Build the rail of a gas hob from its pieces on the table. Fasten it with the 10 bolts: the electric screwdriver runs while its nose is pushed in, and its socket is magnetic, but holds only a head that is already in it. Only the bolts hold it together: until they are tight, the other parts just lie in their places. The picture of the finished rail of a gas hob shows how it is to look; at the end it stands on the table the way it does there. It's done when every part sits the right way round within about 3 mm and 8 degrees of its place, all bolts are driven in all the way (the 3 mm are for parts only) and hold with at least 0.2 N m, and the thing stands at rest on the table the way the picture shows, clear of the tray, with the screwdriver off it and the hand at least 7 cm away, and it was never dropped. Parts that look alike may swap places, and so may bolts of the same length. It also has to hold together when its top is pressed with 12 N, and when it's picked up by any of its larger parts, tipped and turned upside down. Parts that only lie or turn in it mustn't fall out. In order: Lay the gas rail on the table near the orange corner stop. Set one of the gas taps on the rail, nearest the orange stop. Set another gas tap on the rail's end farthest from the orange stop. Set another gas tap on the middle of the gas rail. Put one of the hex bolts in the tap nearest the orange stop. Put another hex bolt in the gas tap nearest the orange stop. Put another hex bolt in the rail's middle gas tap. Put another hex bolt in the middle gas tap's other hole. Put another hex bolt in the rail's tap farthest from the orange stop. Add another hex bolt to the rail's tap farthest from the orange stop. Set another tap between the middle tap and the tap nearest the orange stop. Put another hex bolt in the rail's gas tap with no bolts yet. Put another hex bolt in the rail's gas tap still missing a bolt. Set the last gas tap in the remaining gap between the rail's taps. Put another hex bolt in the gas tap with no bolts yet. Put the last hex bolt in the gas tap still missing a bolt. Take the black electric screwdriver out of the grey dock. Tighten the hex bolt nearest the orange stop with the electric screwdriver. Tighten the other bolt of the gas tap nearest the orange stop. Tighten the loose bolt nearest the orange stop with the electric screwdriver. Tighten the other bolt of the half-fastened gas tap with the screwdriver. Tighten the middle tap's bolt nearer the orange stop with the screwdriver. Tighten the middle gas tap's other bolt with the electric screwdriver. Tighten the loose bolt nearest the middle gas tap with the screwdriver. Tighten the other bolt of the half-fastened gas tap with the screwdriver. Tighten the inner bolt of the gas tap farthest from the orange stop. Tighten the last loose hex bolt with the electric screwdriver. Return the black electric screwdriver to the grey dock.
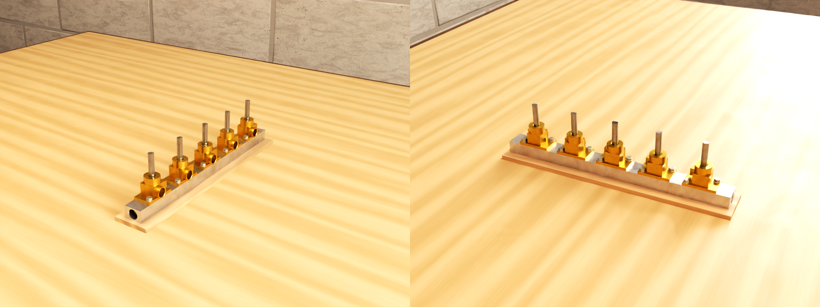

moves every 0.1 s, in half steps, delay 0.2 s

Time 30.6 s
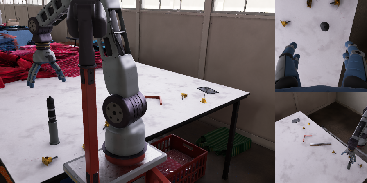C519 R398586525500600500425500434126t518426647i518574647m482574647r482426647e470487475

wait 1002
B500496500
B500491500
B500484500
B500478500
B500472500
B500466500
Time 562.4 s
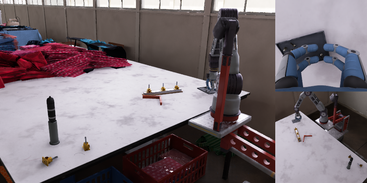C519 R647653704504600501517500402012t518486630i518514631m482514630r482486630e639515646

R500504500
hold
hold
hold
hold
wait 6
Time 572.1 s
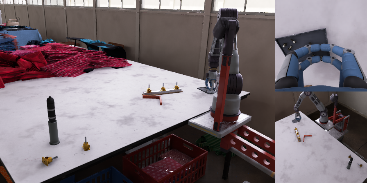C519 R644652705502600499526498403000t518492631i518506631m482510632r482490632e638516646

R472498513492466512500
R472500513494466514500
R472500513494466514500
R474496513494464514500
R472498511494464516500
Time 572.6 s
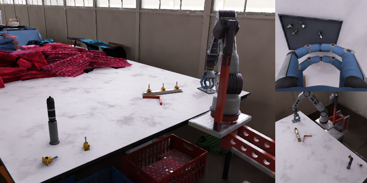C519 R637652708493599491553496415000t518492631i518506631m482510632r482490632e637518650

R474498511496466516500
R474498511496468516500
R474498509496466516500
R474500509498466516500
R474498509498468518500
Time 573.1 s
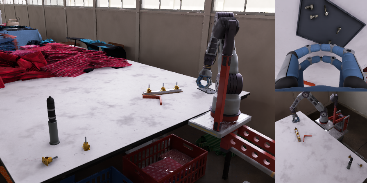C519 R629651710484597483577502437000t518492631i518506631m482510632r482490632e636522655

R472500507498468518500
R472498507500468520500
R472498507500468520500
R474498507500468520500
R474496505502468520500
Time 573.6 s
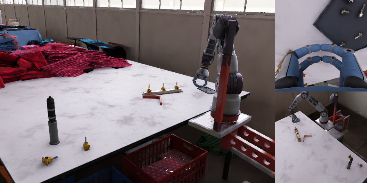C519 R622650712475594475592515463000t518492631i518506631m482510632r482490632e635526660

R474494503503468522500
R474496503503470522500
R474496505503470522500
R476494503505470522500
R474494503505470522500
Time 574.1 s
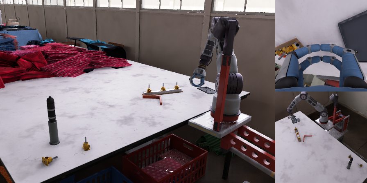C519 R614649713466588468594533492000t518492631i518506631m482510632r482490632e635530664

R476494501505470524500
R476494501507472524500
R476492499507472524500
R476492499507472524500
R476492501507474526500
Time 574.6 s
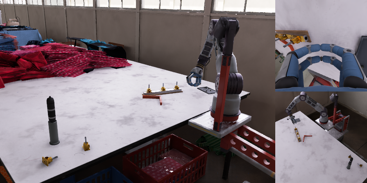C519 R607647713458582461583552519000t518492631i518506631m482510632r482490632e634533667

R476490499507474526500
R478490499509474526500
R480490498509474528500
R480490498509476528500
R480490498509476528500
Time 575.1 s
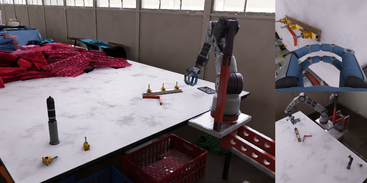C519 R601644713451574455562567542000t518492631i518506631m482510632r482490632e633536670

R480488498511476528500
R482490498511478528500
R482488496511478528500
R484488496511478528500
R482488496513480530500
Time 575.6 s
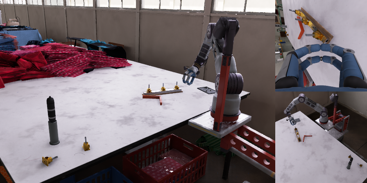C519 R595641712443565449532574559000t518492631i518506631m482510632r482490632e632539672

R484490496513480530500
R484488496513480530500
R484488496513482530500
R484488496513482530500
R486490496513482530500
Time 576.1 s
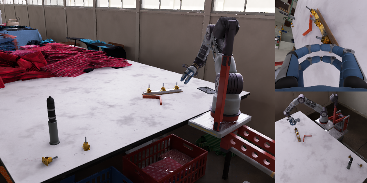C519 R591638711438555444499570571000t518492631i518506631m482510632r482490632e631542674

R486490498513484532500
R486488498515486532500
R486490496515486532500
R486490496515486532500
R484494498515486532500
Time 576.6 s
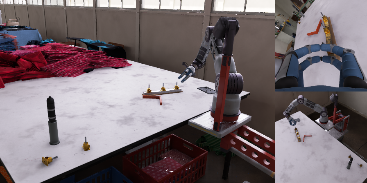C519 R587634710433544441469556577000t518492631i518506631m482510632r482490632e631545676

R484494496515488532500
R484498496515488532500
R484502498517490532500
R488512498517490532500
R494520496515492532500
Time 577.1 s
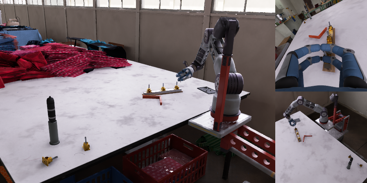C519 R583632709429532437446532578000t518492631i518506631m482510632r482490632e630549679

R500524496513494528500
R504522498510494520500
R504522498506496512500
R502522500
R500518500
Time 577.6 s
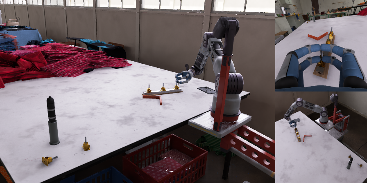C519 R581637708427522436435507576000t518492631i518506631m482510632r482490632e629556682

R500512500
R500508500
hold
hold
R500500500
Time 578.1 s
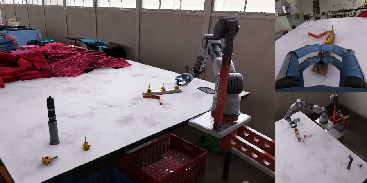C519 R581641708427521435435505576000t518492631i518506631m482510632r482490632e630559684

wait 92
R498502502
R496504504
R496506504
R498506504
hold
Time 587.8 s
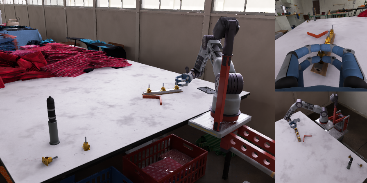C519 R581642709427521435435505576000t518492631i518506631m482510632r482490632e629560684

R498504502
R500504500
R500506500
hold
hold
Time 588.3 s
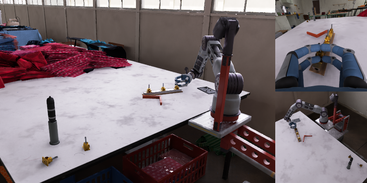C519 R581643709427521435435505576000t518492631i518506631m482510632r482490632e629561685

hold
hold
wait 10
R500500500498500498500
hold
hold
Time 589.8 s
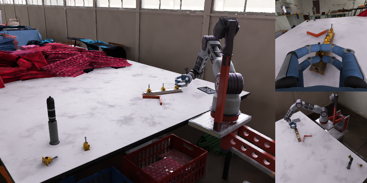C519 R581643709427521435435505576000t518492631i518506631m482510632r482490632e629561685

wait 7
R500504500
R500506500
hold
hold
hold
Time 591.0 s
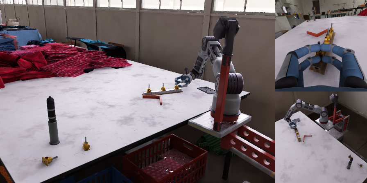C519 R581644709427521435435506576000t518492631i518506631m482510632r482490632e629562685

hold
hold
hold
hold
hold
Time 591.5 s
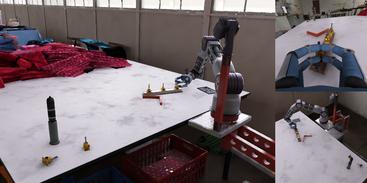C519 R581644709427521435435506576000t518492631i518506631m482510632r482490632e629562685

hold
hold
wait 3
R500502500500500498500
hold
hold
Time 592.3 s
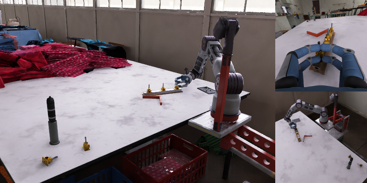C519 R581644709427521435435506576000t518492631i518506631m482510632r482490632e629562685

hold
hold
hold
hold
hold
hold
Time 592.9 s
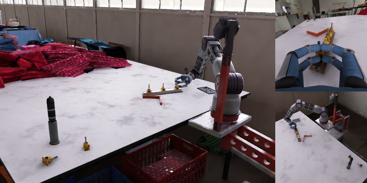C519 R581644709427522435435507576000t518492631i518506631m482510632r482490632e629562685

hold
hold
hold
hold
hold
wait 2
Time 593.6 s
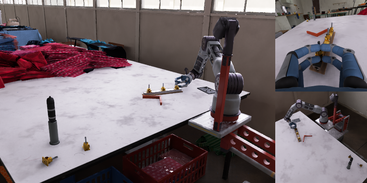C519 R581644709427522435435507576000t518492631i518506631m482510632r482490632e629562685

R500502498
R498504498
R498506498502500498500
R498506498
Rt500500499i500499499m500497498r500503498
Rt500498500i500503500m500500499r500500499
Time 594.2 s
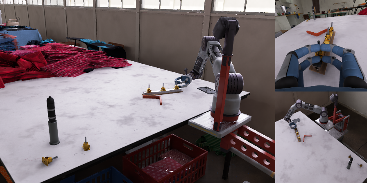C519 R580645709427522435435507576000t518492631i518506631m482510632r482490632e629562685

Rt500496500i500506500m500502499r500498499
hold
Ri500504500
hold
R500492500
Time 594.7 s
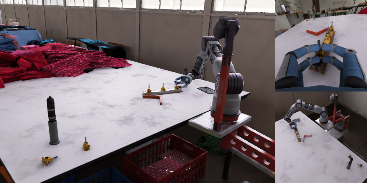C519 R580646709427523435435506576004t518489630i518509630m482510631r482490631e629562685

R500482500
R500470500
R502462500
R502452498
R500448498
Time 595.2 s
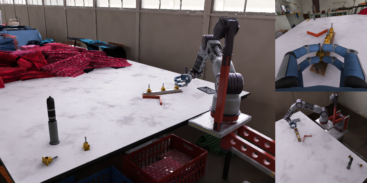C519 R580642709427523435435507576007t518489630i518511630m482511631r482489631e629559684

R500452500
R500462502
R500478502
R500492500
hold
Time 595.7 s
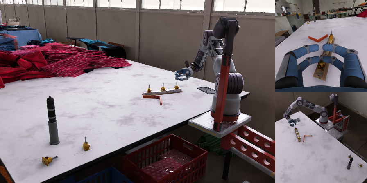C519 R580630709427523436435506576007t518489630i518511630m482511631r482489631e629551680

hold
hold
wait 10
R512502502496502490500t500497500i500503500m500503500r500497500
R528506503489506478500
R538508505487512462500
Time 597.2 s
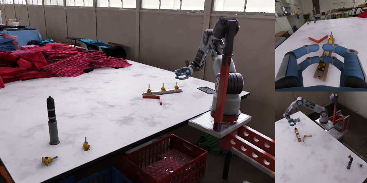C519 R580629709427523435435506576007t518489630i518511630m482511631r482489631e629550680

R542512505489516446500
R544512505492522430500
R544514505496530420500
R542514505502538418500
R542516505506542420500
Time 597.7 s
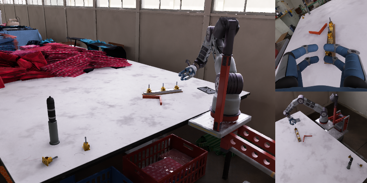C519 R590632710433545441454537581012t518486630i518514630m482514631r482486631e633543675

R542514507508548424500
R544516509510554428500
R544514509514560432500
R546512509518566438500
R548510509519568446500
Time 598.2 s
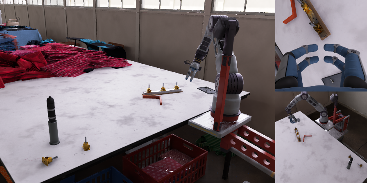C519 R603637712462586467523543587012t518486630i518514630m482514631r482486631e630525659

R550510509519570454500
R556510509519574464500
R558506507517578472500
R564508506512584482500
R570508504510590490500
